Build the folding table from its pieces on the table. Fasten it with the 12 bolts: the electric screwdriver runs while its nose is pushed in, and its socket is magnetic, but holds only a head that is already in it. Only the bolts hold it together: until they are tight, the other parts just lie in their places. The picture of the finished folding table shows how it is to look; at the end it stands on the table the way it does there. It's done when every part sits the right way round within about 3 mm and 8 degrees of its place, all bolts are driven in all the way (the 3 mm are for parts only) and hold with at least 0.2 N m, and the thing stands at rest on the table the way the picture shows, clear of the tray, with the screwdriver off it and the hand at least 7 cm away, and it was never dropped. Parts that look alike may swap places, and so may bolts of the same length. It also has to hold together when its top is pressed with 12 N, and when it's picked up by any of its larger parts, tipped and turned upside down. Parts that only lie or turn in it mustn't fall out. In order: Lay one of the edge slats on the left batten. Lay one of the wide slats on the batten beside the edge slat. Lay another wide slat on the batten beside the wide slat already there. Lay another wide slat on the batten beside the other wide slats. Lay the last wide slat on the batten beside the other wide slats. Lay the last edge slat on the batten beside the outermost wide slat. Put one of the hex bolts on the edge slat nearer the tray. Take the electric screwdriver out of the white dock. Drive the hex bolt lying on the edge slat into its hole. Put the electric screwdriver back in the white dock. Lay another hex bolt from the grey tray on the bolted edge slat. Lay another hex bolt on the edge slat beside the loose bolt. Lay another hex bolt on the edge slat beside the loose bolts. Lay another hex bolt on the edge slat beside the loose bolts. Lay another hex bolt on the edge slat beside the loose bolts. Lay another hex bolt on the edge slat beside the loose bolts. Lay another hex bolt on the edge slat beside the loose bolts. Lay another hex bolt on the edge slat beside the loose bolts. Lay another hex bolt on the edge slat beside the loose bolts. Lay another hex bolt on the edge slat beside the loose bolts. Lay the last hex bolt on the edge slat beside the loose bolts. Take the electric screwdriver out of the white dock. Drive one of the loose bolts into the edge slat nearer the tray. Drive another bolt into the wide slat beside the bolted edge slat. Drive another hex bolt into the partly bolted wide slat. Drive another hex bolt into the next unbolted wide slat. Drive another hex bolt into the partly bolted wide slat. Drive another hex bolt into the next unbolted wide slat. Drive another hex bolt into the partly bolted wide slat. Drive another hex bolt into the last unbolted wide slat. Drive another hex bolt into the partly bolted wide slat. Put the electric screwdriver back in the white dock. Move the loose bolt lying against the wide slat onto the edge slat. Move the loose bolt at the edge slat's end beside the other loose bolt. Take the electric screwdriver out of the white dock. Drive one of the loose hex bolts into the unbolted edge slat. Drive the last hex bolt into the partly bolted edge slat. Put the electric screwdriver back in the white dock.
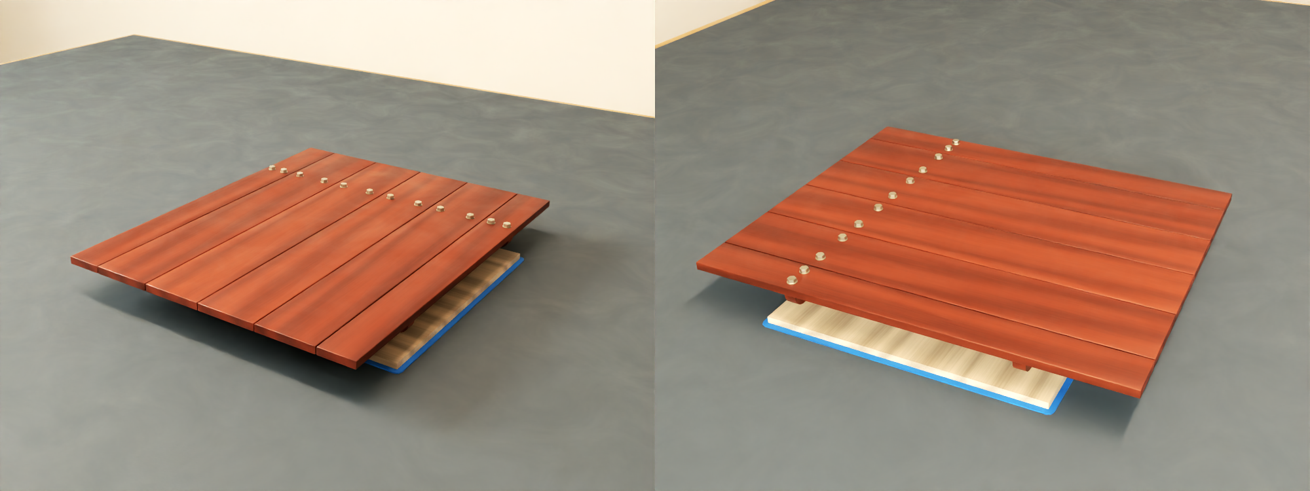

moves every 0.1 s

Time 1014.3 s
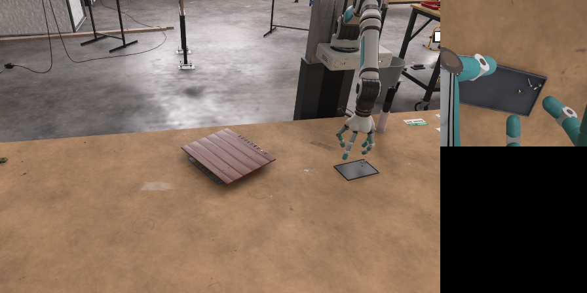C534 R634698537502600500595498468070t500457645i613464629m526535645r474535646l387464629e647577620

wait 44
Rt500501499m499499499r501500499
R503499498499496501500t500504495m497496495r503497495
R506500493499490501500t500506493m496495493r503496493
R512502486500482501500t500508491m495494491r504494491
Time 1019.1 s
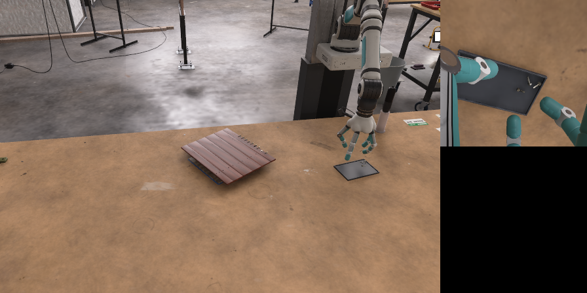C534 R635699536501600499597499475061t500461641i613464629m523531641r477532641l387464629e648578620

R517503482500477502500m497497494r505493491
R514502486500482501500t500506494m497496494r506492494
Rt500508497m496494497r506492497
R500499500m495492498r502497499
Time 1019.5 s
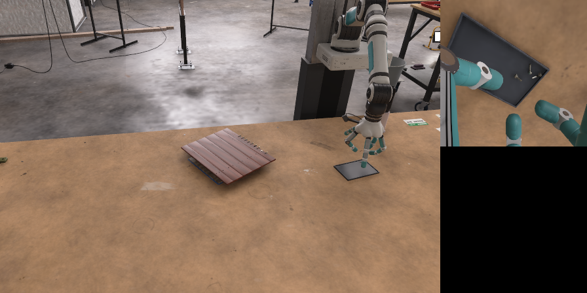C534 R640700530499600500600501498043t500471633i613464629m518525633r484523633l387464629e651583617

Rt500505500m498497500r502497500
Rt500503500m497497500
Rt500496501i499500501m498497498r503496498l502500502
Rt500499500i500500501m499498500r501499500l501500500
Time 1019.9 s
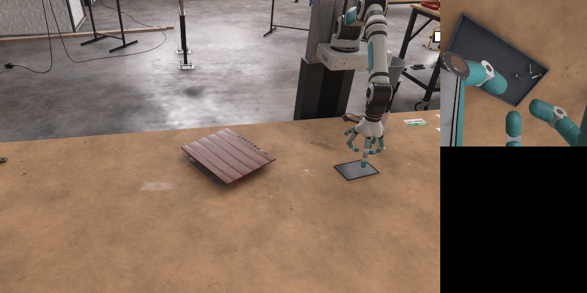C534 R640700530500600500600500498033t500474633i613464629m514520633r486519632l387464629e651583617

R500500501500499500500t500502500r500499500
R503510497500494501500t500506500m498497501r502497501l499500499
R507522493500489501500t500505500m497496500r503496500
R507526494500491501500t500505500m497496500r503496500
